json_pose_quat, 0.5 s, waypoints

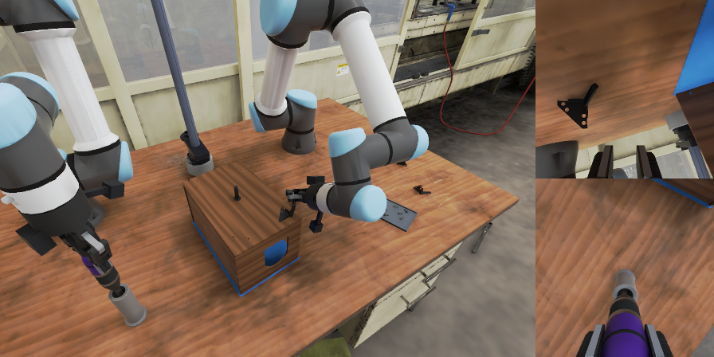R 464 -315 989, 0 0 -100, 87 50 0, 34. L 384 175 849, -85 -5 -53, -11 -96 26, 20. Camera 861 -183 1394, -67 38 -64, 50 87 -2
{"right": {"position": [0.464, -0.315, 0.989], "rotation": [0.001, -0.500, -0.866, 0.000], "gripper": 0.034}, "left": {"position": [0.384, 0.175, 0.849], "rotation": [0.088, 0.868, -0.112, -0.475], "gripper": 0.020}}

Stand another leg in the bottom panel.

{"right": {"position": [0.464, -0.315, 0.990], "rotation": [0.000, -0.500, -0.866, -0.001], "gripper": 0.024}, "left": {"position": [0.370, 0.180, 0.825], "rotation": [-0.010, 0.905, -0.219, -0.366]}}
